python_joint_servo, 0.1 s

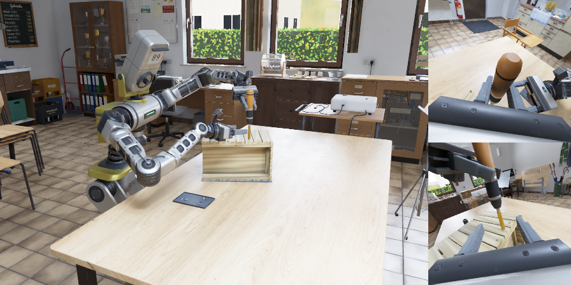R joints 59 33 -61 114 -151 34 38, 513 45 253, 63 77 -11, 77 -64 0, 70. L joints 123 45 -111 92 -44 37 -28, 554 82 348, 44 -74 -51, -86 -51 0, 30. Torso joints 320. Base. Camera 846 -1460 662, -27 92 -29, 96 28 0
right.servo_j([1.027, 0.568, -1.066, 1.997, -2.639, 0.586, 0.672])
right.gripper.move(0.070)
left.servo_j([2.152, 0.781, -1.932, 1.597, -0.760, 0.651, -0.482])
left.gripper.move(0.030)
torso.move(0.320)
base.move(0.000, 0.000, 0.000)

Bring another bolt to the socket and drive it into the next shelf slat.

right.servo_j([1.029, 0.568, -1.066, 1.995, -2.637, 0.585, 0.671])
left.servo_j([2.143, 0.782, -1.937, 1.606, -0.764, 0.645, -0.481])
left.gripper.move(0.000)
